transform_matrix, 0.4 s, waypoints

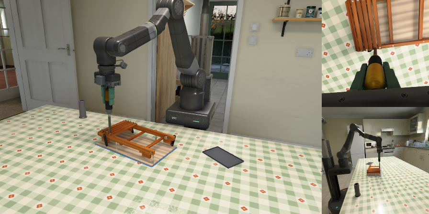R 582 -246 219, 0 0 -100, 28 96 0, 29. Base. Camera 1383 274 504, -90 -32 -31, -34 94 3
matrix: -0.960 0.279 -0.001 0.582 0.279 0.960 0.001 -0.246 0.002 0.001 -1.000 0.219; gripper: 0.029
base: 0.000 0.000 0.000

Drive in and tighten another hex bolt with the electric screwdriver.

matrix: -0.960 0.279 -0.002 0.582 0.279 0.960 0.001 -0.246 0.003 0.000 -1.000 0.213; gripper: 0.020
